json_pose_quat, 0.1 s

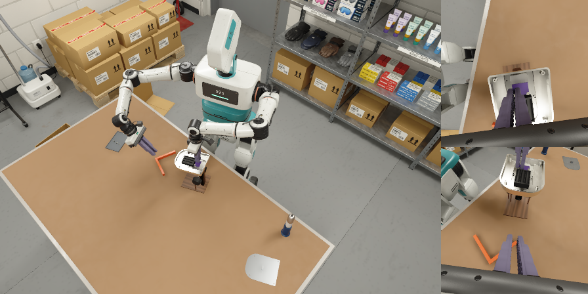R 463 -260 194, -7 57 -82, 99 11 0, 12. L 421 -10 212, 0 0 -100, 100 8 0, 5. Base. Camera 1301 498 1615, -56 -24 -79, -39 92 0
{"right": {"position": [0.463, -0.260, 0.194], "rotation": [0.225, -0.635, -0.711, -0.200], "gripper": 0.012}, "left": {"position": [0.421, -0.010, 0.212], "rotation": [0.001, 0.679, 0.734, 0.000], "gripper": 0.005}, "base": [0.000, 0.000, 0.000]}

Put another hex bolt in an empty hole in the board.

{"right": {"position": [0.463, -0.261, 0.194]}, "left": {"rotation": [0.002, 0.679, 0.734, -0.001], "gripper": 0.020}}
